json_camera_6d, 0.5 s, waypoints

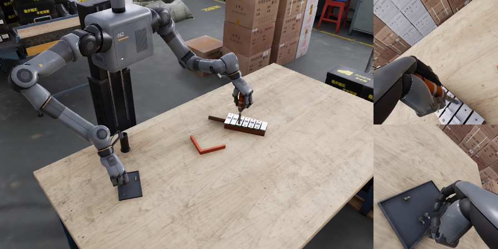R -277 241 1310, -2 79 61, 59 50 -63, 3, tips 17 33 107, 25 60 109, 6 44 75, -13 40 67. L 267 -95 1543, -1 80 60, -75 -40 53, 21, tips 17 -27 123, 25 -65 124, 6 -65 124, -14 -43 56. Base. Camera 991, -1 -81 -59
{"right": {"position": [-0.277, 0.241, 1.310], "rotation": [0.806, -0.344, 0.481, 0.591, 0.501, -0.633], "gripper": 0.003, "thumb": [0.017, 0.033, 0.107], "index": [0.025, 0.060, 0.109], "middle": [0.006, 0.044, 0.075], "ring": [-0.013, 0.040, 0.067]}, "left": {"position": [0.267, -0.095, 1.543], "rotation": [-0.661, 0.445, -0.605, -0.751, -0.400, 0.526], "gripper": 0.021, "thumb": [0.017, -0.027, 0.123], "index": [0.025, -0.065, 0.124], "middle": [0.006, -0.065, 0.124], "ring": [-0.014, -0.043, 0.056]}, "base": [0.000, 0.000, 0.000]}

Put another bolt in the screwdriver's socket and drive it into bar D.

{"right": {"position": [-0.273, 0.247, 1.320], "rotation": [0.792, -0.469, 0.391, 0.607, 0.535, -0.588], "gripper": 0.003, "thumb": [0.018, 0.033, 0.108], "index": [0.025, 0.060, 0.109], "middle": [0.006, 0.044, 0.075], "ring": [-0.013, 0.040, 0.066]}, "left": {"position": [0.267, -0.094, 1.545], "rotation": [-0.660, 0.449, -0.602, -0.751, -0.403, 0.523], "gripper": 0.006, "thumb": [0.021, -0.060, 0.111], "index": [0.024, -0.049, 0.119], "middle": [0.006, -0.049, 0.117], "ring": [-0.013, -0.042, 0.056]}, "base": [0.000, 0.000, 0.000]}
